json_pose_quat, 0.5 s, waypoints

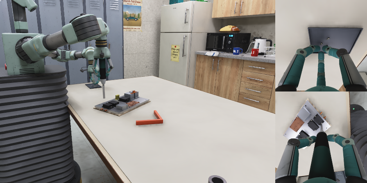R 384 -268 203, 3 1 -100, -65 76 -1, 26, tips 0 -22 145, 23 13 146, -11 10 144. L 500 234 39, 10 -1 -99, -48 87 -5, 8, tips 0 12 147, 10 -5 147, -11 -6 147. Base. Camera -10 -1335 421, 48 83 -27, 87 -50 1
{"right": {"position": [0.384, -0.268, 0.203], "rotation": [0.018, -0.345, 0.939, 0.000], "gripper": 0.026, "thumb": [0.000, -0.022, 0.145], "index": [0.023, 0.013, 0.146], "middle": [-0.011, 0.010, 0.144]}, "left": {"position": [0.500, 0.234, 0.039], "rotation": [0.049, -0.250, 0.967, -0.015], "gripper": 0.008, "thumb": [0.000, 0.012, 0.147], "index": [0.010, -0.005, 0.147], "middle": [-0.011, -0.006, 0.147]}, "base": [0.000, 0.000, 0.000]}

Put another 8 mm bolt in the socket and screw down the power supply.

{"right": {"position": [0.384, -0.268, 0.204], "gripper": 0.011, "thumb": [0.001, 0.007, 0.128], "index": [-0.014, -0.010, 0.119], "middle": [0.020, -0.009, 0.116]}, "left": {"position": [0.502, 0.234, 0.016], "rotation": [0.049, -0.254, 0.966, -0.015], "index": [0.011, -0.006, 0.147]}}
